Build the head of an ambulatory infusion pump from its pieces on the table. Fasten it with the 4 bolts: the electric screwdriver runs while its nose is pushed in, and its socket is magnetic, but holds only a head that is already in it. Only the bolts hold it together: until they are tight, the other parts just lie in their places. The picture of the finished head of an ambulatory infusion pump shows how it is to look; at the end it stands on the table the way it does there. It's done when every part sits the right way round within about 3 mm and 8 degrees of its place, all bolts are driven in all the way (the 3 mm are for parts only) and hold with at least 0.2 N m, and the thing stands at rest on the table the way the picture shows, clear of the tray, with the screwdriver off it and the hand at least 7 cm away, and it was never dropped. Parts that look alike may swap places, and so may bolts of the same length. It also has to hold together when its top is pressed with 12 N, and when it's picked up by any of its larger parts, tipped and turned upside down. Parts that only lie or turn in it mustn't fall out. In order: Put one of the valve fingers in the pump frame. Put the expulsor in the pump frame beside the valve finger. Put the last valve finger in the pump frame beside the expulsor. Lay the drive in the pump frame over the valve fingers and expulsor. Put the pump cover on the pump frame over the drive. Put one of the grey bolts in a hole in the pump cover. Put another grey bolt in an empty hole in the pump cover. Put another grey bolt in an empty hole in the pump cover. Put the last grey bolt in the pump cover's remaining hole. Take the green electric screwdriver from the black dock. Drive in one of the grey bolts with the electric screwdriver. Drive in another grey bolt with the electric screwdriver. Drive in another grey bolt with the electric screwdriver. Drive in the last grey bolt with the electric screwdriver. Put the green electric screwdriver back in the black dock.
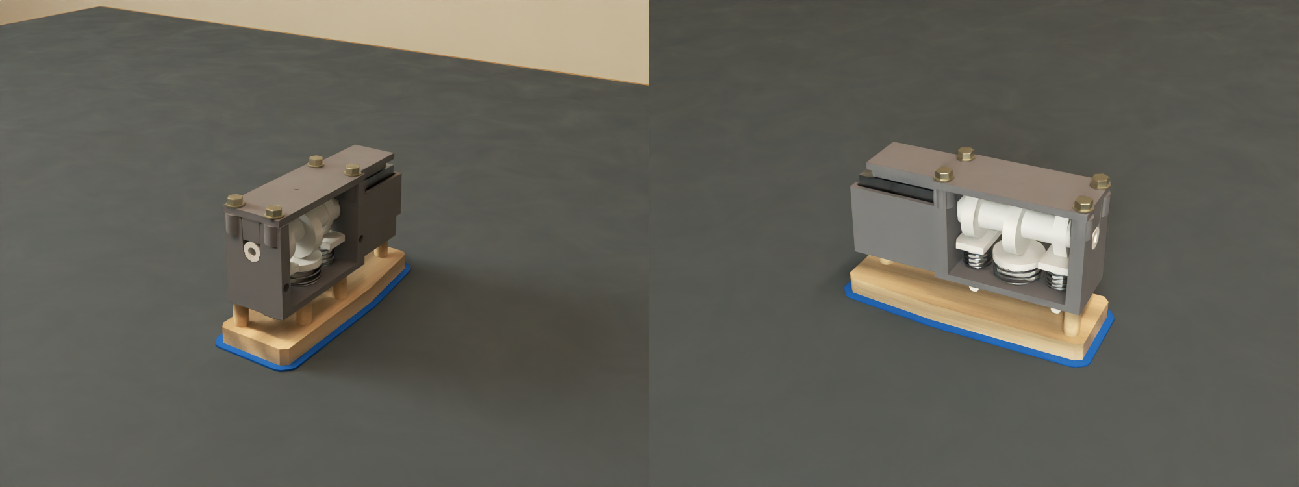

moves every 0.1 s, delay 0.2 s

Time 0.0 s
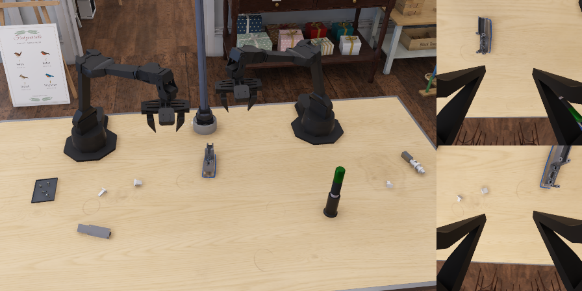C540 R459729535499600501599501513066 L516722554501600501599499512066

R500493500499500498500 L501492501499500502500
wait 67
R498493500498501498500
R493494499498503498500
R487498497497505498482
R478502495496509497500
R470508492494512497500
R461516490493516497500
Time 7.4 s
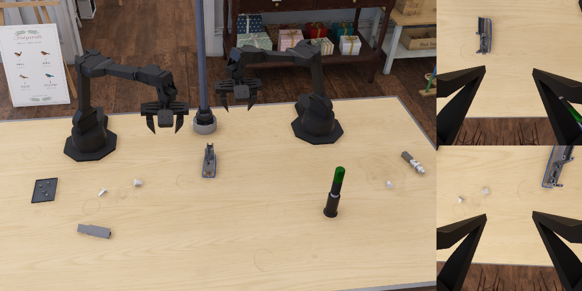C540 R456732535498600501600502509055 L516722554501600501599499512066

R455523490493518497500
R450527489493519497500
R448530489493519498500
R448531489492519498500
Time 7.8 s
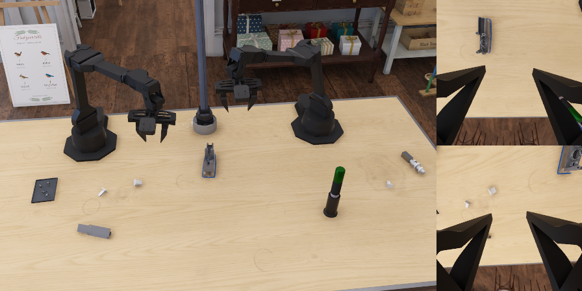C540 R443741532498600496599501490048 L516722554501600501599499512066

R449531489492518498500
R449531489492518498500
R449532489493517498500
R448532489493517499500
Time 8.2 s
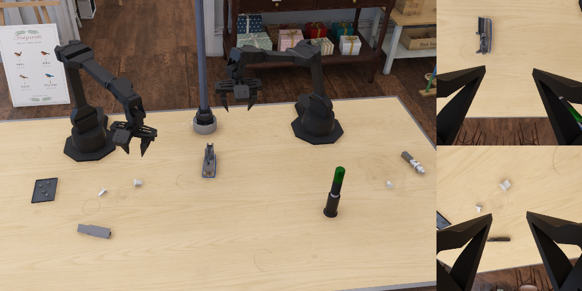C540 R427753528497599490595500469048 L516722554501600501599499512066

R449532489493516499500
R450532489493516499500
R453530490493515498500
R458526491494513498500
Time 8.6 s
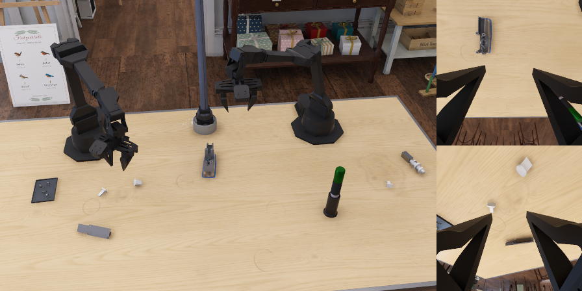C540 R411766525494599486588499452048 L516722554501600501599499512066

R466520493495510498500
R475513495495507498500
R484506496
R491501497496503499500
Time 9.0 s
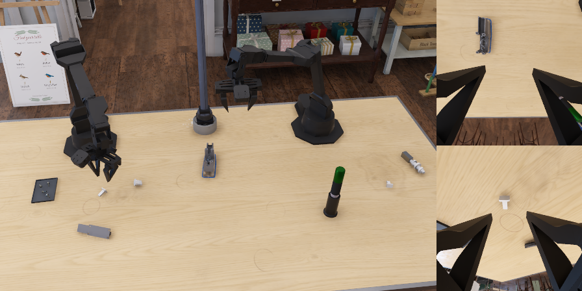C540 R399775523493598483581496441048 L516722554501600501599499512066

hold
hold
R500495498498500499500
hold
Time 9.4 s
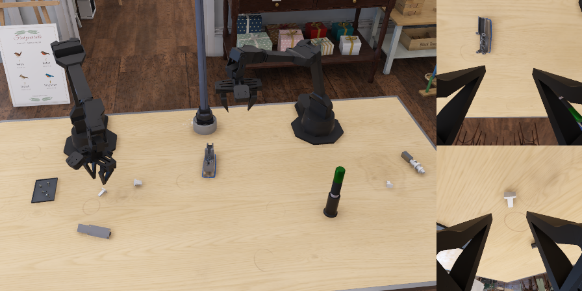C540 R396776523492598482579495439048 L516722554501600501599499512066

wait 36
R500495497
R501497496501500499500
R501499494503499498474
R500502493506500497500
R498505491508500495500
R497507490511501492500
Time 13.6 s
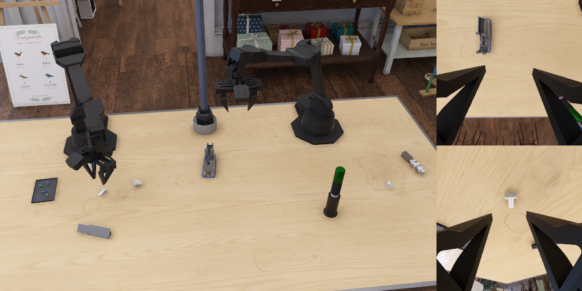C540 R396777522493599485580496440039 L516722554501600501599499512066

R497508489511501491500
R498507489511502490500
R499505489508502490500
R500502490506502491500
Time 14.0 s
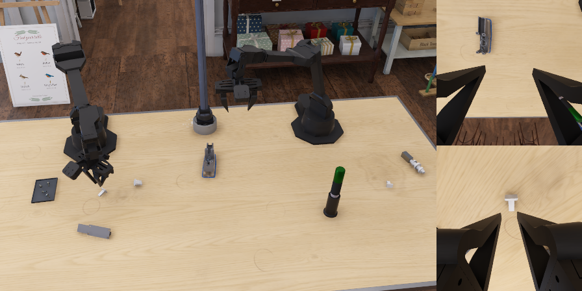C540 R395780521500600497580498440022 L516722554501600501599499512066

R500500491503501493500
hold
R501497495500501498500
hold
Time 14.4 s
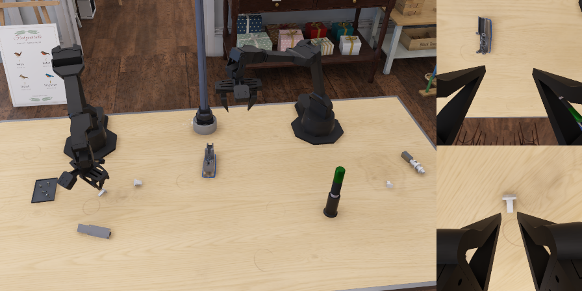C540 R394783519508599505580496439022 L516722554501600501599499512066

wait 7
R502497495
R502502498
R503507500500501500500
R504513501
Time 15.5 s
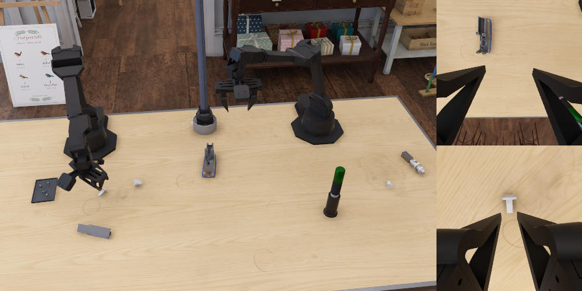C540 R394783519509599506579497439022 L516722554501600501599499512066

R504518503
R504517503
R503514502
R503510501
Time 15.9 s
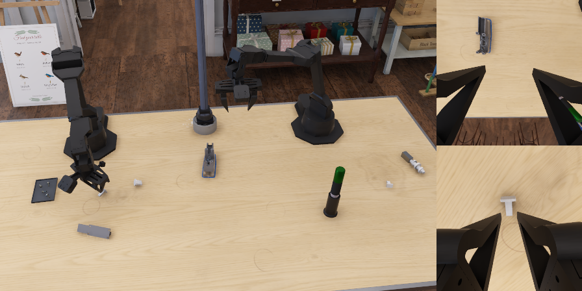C540 R395787520509599507579497438022 L516722554501600501599499512066

R502506501
hold
R502501500
hold
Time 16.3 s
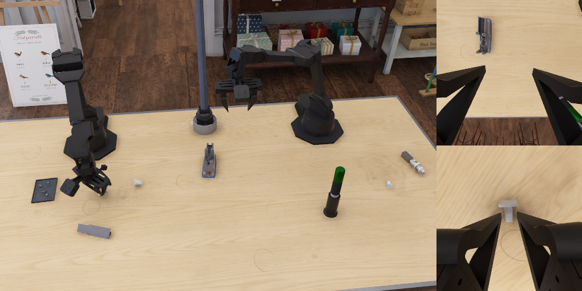C540 R395790520509599507579497438022 L516722554501600501599499512066

hold
hold
R501499499499500499478
hold
hold
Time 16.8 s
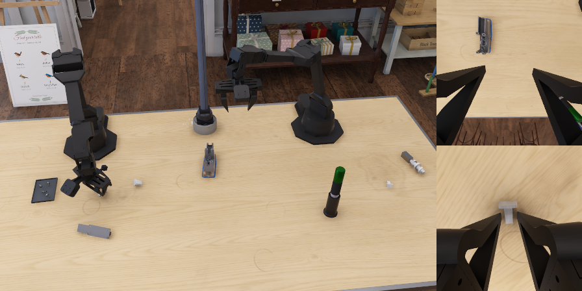C540 R395791520509599507579497438022 L516722554501600501599499512066

hold
hold
hold
hold
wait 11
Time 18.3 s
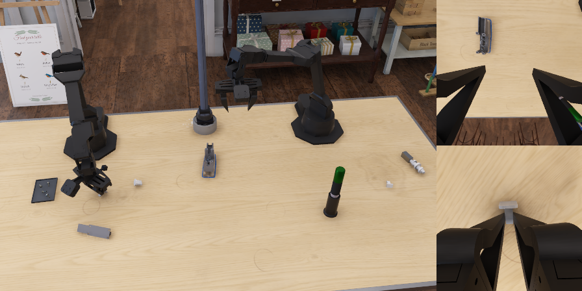C540 R396791520509599506579496439009 L516722554501600501599499512066

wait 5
R501495497498500500500
R502488494497500499500
R503482493497499499500
R504475494497498500500
R507470494496493500500
R510468496495488502500
R514470499495480503500
R517472501494473505500
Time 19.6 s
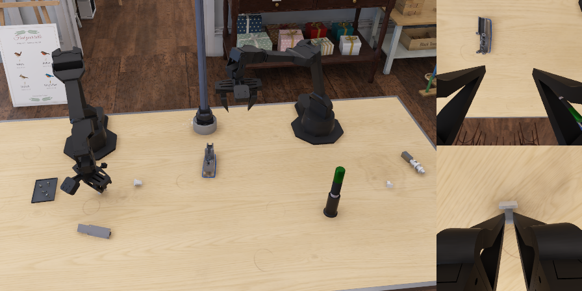C540 R396786520509599507581497441009 L516722554501600501599499512066

R521476502494466506500
R523479503494462508500
R525481503494461508500
R525481504494460509500
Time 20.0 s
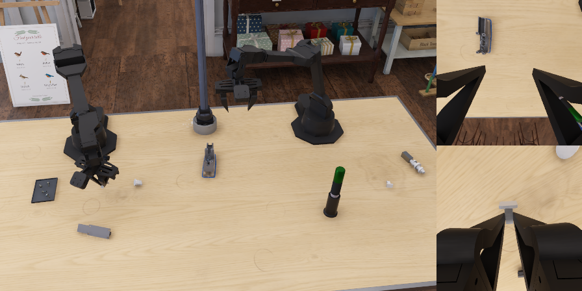C540 R401780522501600506595501468009 L516722554501600501599499512066

R525483504495460509500
R525487505496460510500
R525489504497460510500
R525489504497460510500
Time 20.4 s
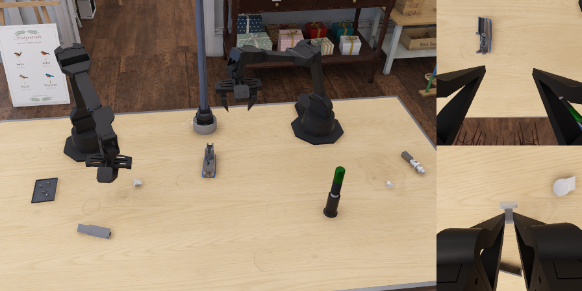C540 R408778525488599500598512513009 L516722554501600501599499512066

R525489504498460511500
R526487504497460511500
R526487505497460511500
R527487505497460511500 L501493500
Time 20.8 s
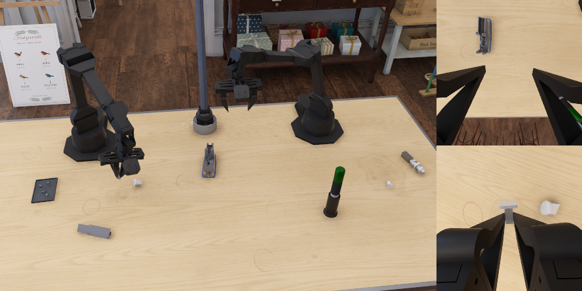C540 R415775528478597491581523555009 L516722554501600501599499512066

R526487505497461512500 L498495499499500503500
R527487504497461513500 L495499497501500504468
R527487504497461513500 L489504495503500507500
R528486504497461514500 L483508492505500509500
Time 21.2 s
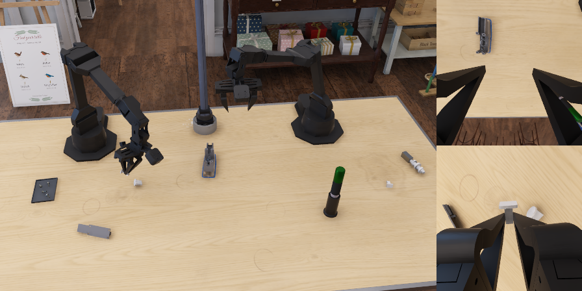C540 R423773531472594478545533583009 L516722554501600501599499511065

R528486505497462514500 L476511490507499513500
R528486505496462514500 L470513488509498516500
R528486506496462514500 L467515488511496518500
R529486506496463515500 L465517487513495519500
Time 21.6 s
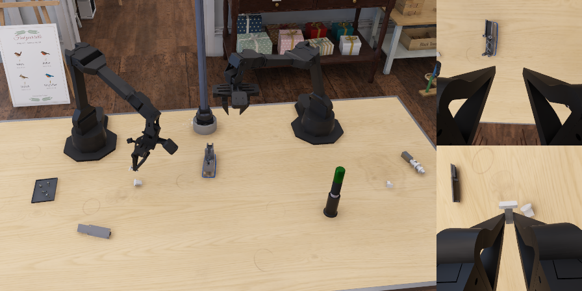C540 R431770533470588464499537593009 L511727553492599508599507512034

R529486506495463516500 L465517487513493519500
R529486506494463516500 L464516487513492519500
R530486506494463516500 L464514487512491519500
R531486506493463516500 L464514487512490519500
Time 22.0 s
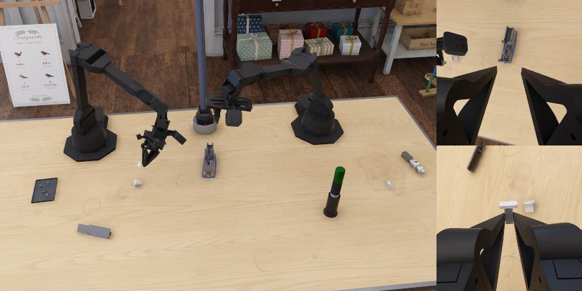C540 R439767536473582449453535581009 L500734549473594521595523519034

R532486506493464517500 L466513488511489519500
R533485507492464517500 L467513488511488518500
R532486507492464518500 L471511489510489515500
R530487508491464518500 L475509490509490513500
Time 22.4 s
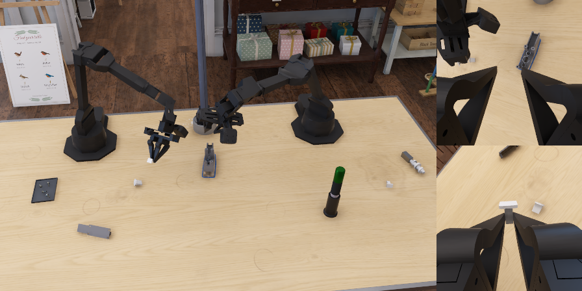C540 R447765538481573435418525552009 L489740545453584529587537533034

R529488508490464519500 L481505492508492510500
R528488508489465519500 L486502493505493508500
R528489509488465520500 L492499495503495506500
R530488509487466520500
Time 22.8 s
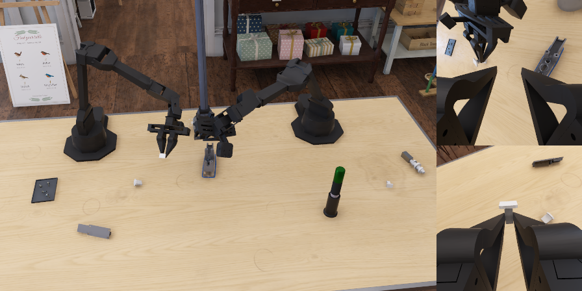C540 R456761541494564423401508514009 L481745542440574531578543545034

R531488510486466520500 L498495498
R531488510485467519500
R528489509485470518500
R525490508486474515500
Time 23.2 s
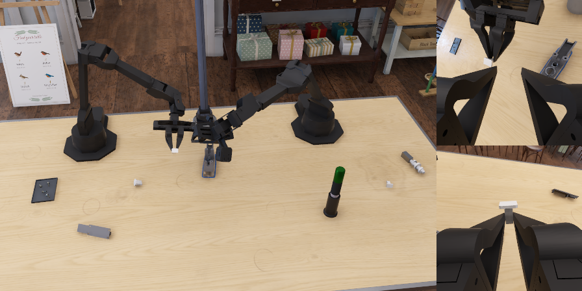C540 R465758544511553416404483476009 L480746541437572531575545549034

R520491507488479512500
R515493506491484508500
R510494504494490505500
hold
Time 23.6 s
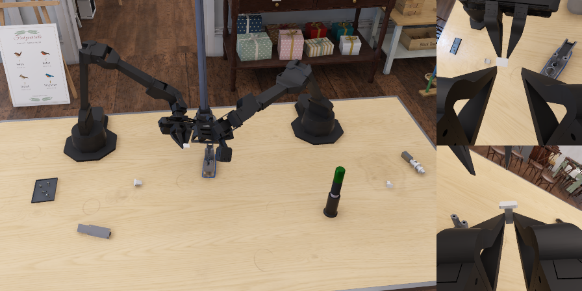C540 R472756547526544414419463455009 L480746541437572531575545549034

hold
hold
hold
hold
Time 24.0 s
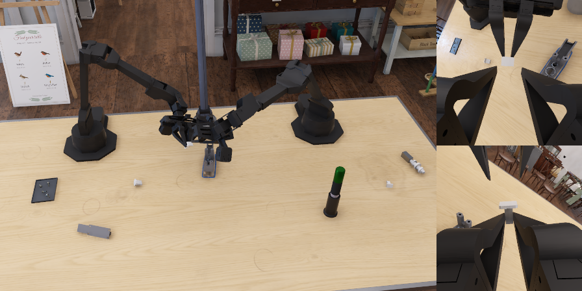C540 R473756547530543414422458453009 L480746541437572531575544549034

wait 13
L497495500
L494497502499501502500
L490501504498501503500
L485504507497501504500
L483504509497501504500
L485504509498501503500
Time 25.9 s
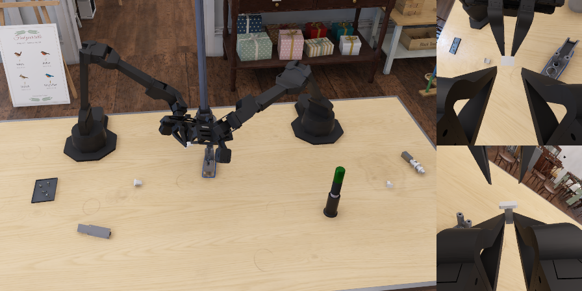C540 R473756547530543414422458453009 L479747541437571531575545548034

L488503507
L492500504
L494498502499500502500
hold
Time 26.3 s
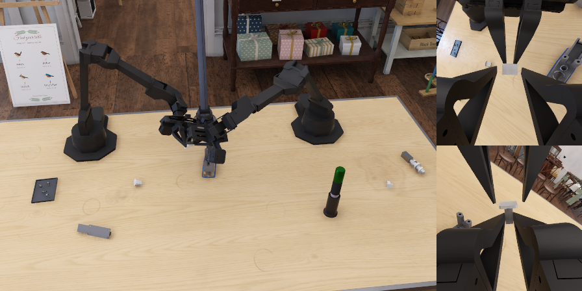C540 R473756547530543414422458453009 L475751543436571530575547547034

L497495501
hold
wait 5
L498494502499500502466
hold
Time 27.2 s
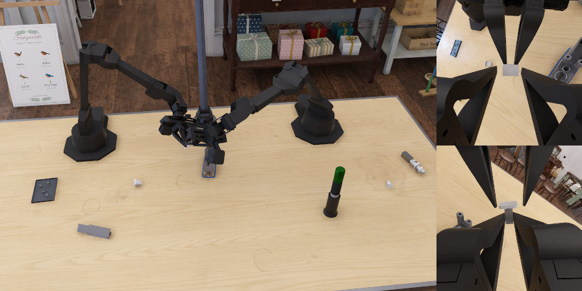C540 R473756547530543414422458453009 L474751543436571530574548547034

hold
hold
hold
hold
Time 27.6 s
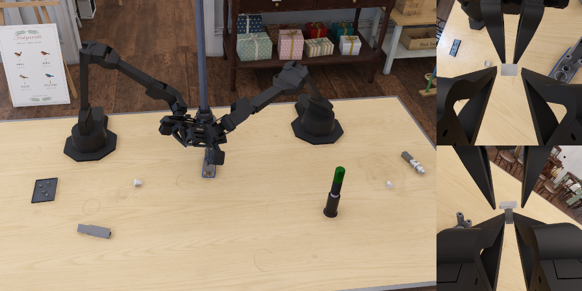C540 R473756547530543414422458452009 L474752543436571529574547547030

hold
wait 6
R502496501499499500515
R502496501499499500512
hold
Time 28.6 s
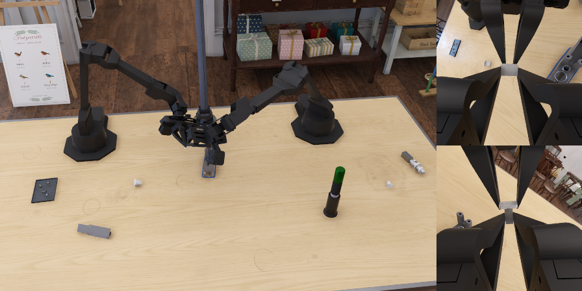C540 R473756547530543415423458452009 L474752544436571530574548547020

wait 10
L498490501
hold
hold
hold
R502494502
R500490505499499498500
R498486509
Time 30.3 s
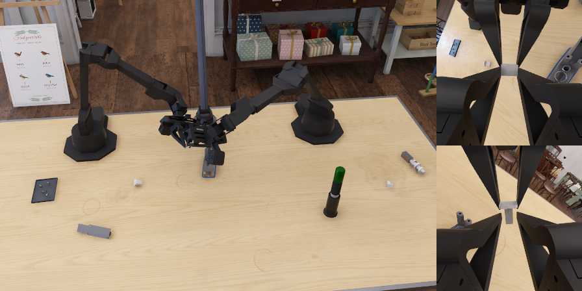C540 R473756547530543415423458452021 L474752544436571530574547547020

R495483514500500497500
R492481517500501497500
R487481515501503497500
R482483509502506497500
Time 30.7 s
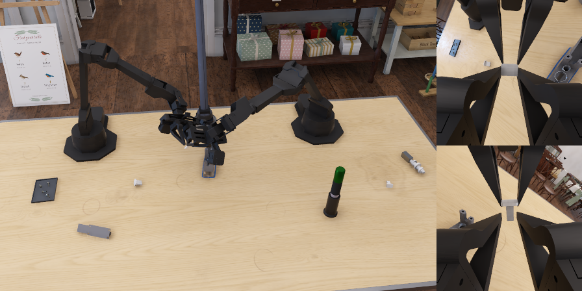C540 R472754551530543415423458452021 L474752544436571530574547547020

R476484498504511497500
R472486486506515496500 L498490502499501502500
R469486475508519495500 L499492502498502501500
R468487466509521493500 L501494504496505499500
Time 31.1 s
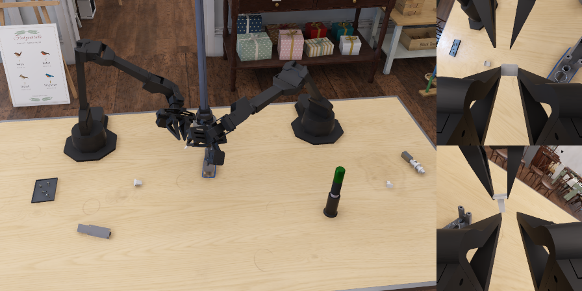C540 R466752552522546414419460458021 L474752544436571530574547547020

R467487462509523492500 L503496507495507496500
R467487461509523492500 L506499510493510493500
R466488461509523492500 L509502514492512489500
R466488461509522491500 L512505516491514487500
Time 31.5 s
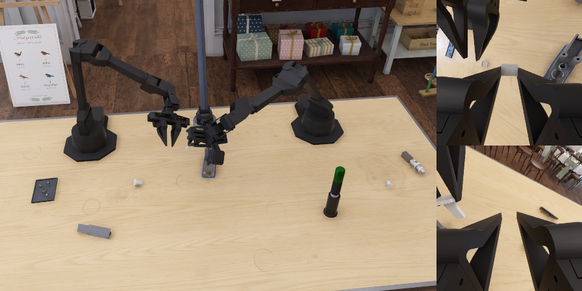C540 R455752541504554416409467475021 L476753545441575531579545541020

R467488461508522490500 L513506517490515485500
R467488462508521489500 L514507516490516484500
R468489462508521489500 L515507516490515484500
R468490461508521489500 L516508516490515483500
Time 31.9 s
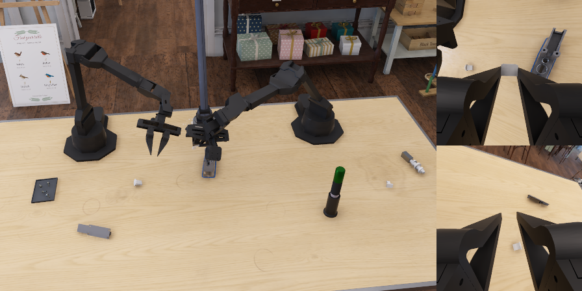C540 R444752529487563423404474495021 L480758550460586531591533525020

R468493461508521490500 L518510516490514483500
R470495462507520490500 L517510515490513483500
R474495466506518491500 L515508513491511485500
R479496472504515492500 L513506511493509487500
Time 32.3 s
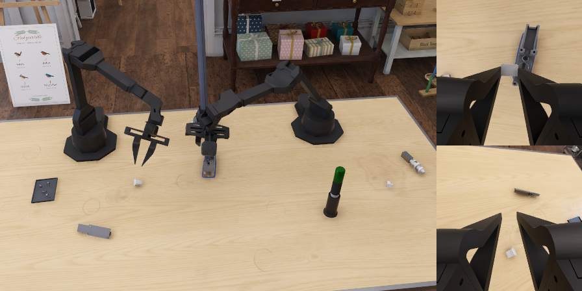C540 R433752516475571434403481516021 L486763555483595527599515508020

R486495479503511493500 L510504508495507491500
R492495485501507495500 L508501505496505494500
R497494490 L505499503
hold
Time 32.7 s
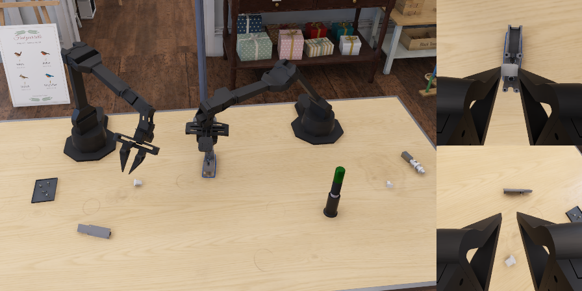C540 R426753509471576442405486529021 L489766558497598522600503499020

hold
hold
hold
hold
hold
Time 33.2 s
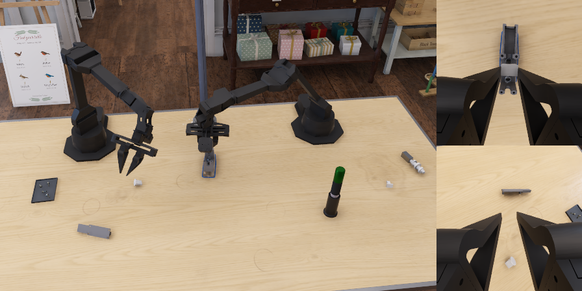C540 R425753509470577443406486530021 L490767559500598521600501498020

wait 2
L499493501
L498497501
L498503500
L497510501
L497516501498500502500
L498516501
L498512501
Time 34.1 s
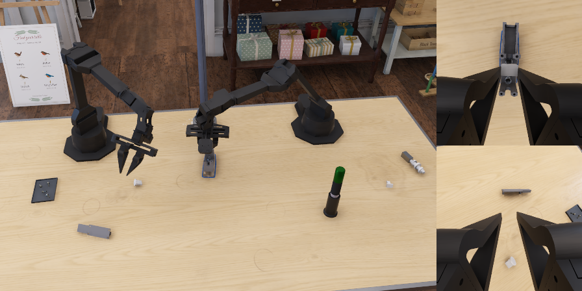C540 R425753509470577443406486530021 L490770559499598521600501498020

L498505501499500501500
hold
hold
hold
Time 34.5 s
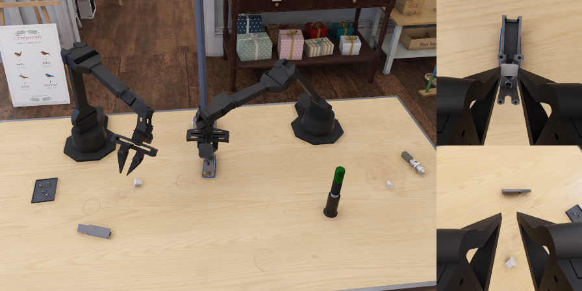C540 R425753509470577443406486530021 L490774559499598521600501499020

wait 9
L498495501
L498492501499500502500
L498489501498500502500
L497485502498500503500
L497483502
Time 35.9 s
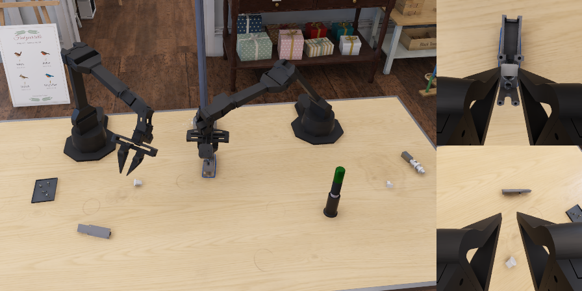C540 R425753508471577443406486530021 L490774559499598521600501499020

L497483502497500504500
hold
L496483501
L496485500498500504500
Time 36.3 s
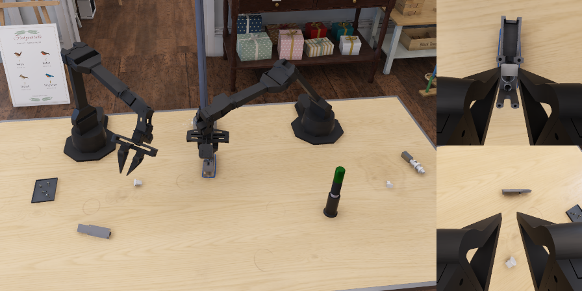C540 R425753508471577443406486530021 L490775559500598521600501499020

L498494500499500503500
L499500500500500501500
L499501499
L498500499
